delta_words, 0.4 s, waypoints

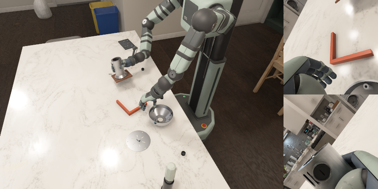R -154 714 960, -25 -17 -95, -95 23 21, 37, tips 13 15 103, 17 65 104, 4 62 104, -11 64 101. L 34 761 683, 13 99 -3, 97 -13 -22, 34, tips 13 -16 104, 18 -62 105, 3 -63 105, -10 -63 102. Base. Camera 1613, 0 70 71, 100 1 0

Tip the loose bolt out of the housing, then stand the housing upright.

R right 17 down 15 near 38 tipaway 12 tipleft 9 close 15t502530493i500482497m500490496r500494500 L right 0t500500500i500500500m500501500r500500500 B500500500
